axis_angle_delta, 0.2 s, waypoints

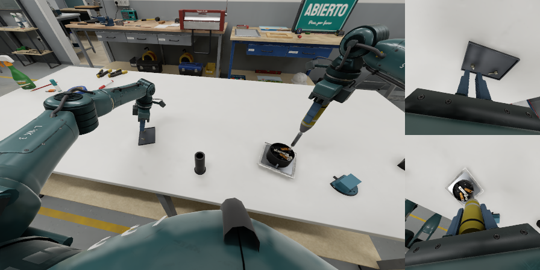R 542 -267 232, 0 0 -100, 70 -71 0, 37. L 580 409 39, -17 29 -94, -88 -48 1, 15. Base. Camera 110 15 523, 69 13 -71, 18 -98 0

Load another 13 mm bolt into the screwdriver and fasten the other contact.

right position: 0.0 0.0 0.0; rotation: 0.93 -0.36 0.03 0.1; gripper: 0.0
left position: 0.0 0.1 -0.3; rotation: 0.68 -0.67 0.30 0.6
